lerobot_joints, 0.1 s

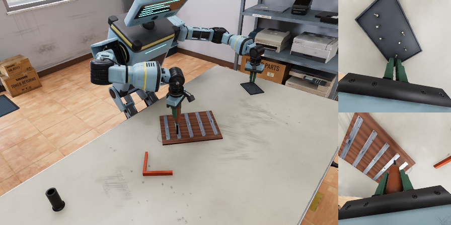R joints 138 43 -112 98 107 -79 36, 520 -227 155, -7 6 -100, 25 -97 -8, 30. L joints 97 60 -74 69 81 -83 108, 556 510 28, 0 0 -100, -99 -16 0, 8. Torso joints 372. Base. Camera 1162 -928 851, -57 58 -59, 74 67 -5
{"right_j1.pos": 137.7, "right_j2.pos": 43.0, "right_j3.pos": -111.9, "right_j4.pos": 98.2, "right_j5.pos": 107.3, "right_j6.pos": -78.9, "right_j7.pos": 35.9, "right_grip.pos": 28, "left_j1.pos": 97.2, "left_j2.pos": 60.0, "left_j3.pos": -73.9, "left_j4.pos": 69.4, "left_j5.pos": 80.9, "left_j6.pos": -82.6, "left_j7.pos": 107.7, "left_grip.pos": 7, "t1.pos": 372.3, "forward.pos": 0.0, "left.pos": 0.0, "turn_left.pos": 0.0}

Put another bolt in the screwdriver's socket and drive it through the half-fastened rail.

{"right_j1.pos": 139.3, "right_j2.pos": 42.7, "right_j3.pos": -112.8, "right_j4.pos": 103.1, "right_j5.pos": 103.2, "right_j6.pos": -77.9, "right_j7.pos": 41.5, "right_grip.pos": 0, "left_j1.pos": 97.2, "left_j2.pos": 60.1, "left_j3.pos": -73.9, "left_j4.pos": 69.4, "left_j5.pos": 80.9, "left_j6.pos": -82.6, "left_j7.pos": 107.7, "left_grip.pos": 8, "t1.pos": 372.4, "forward.pos": 0.0, "left.pos": 0.0, "turn_left.pos": 0.0}
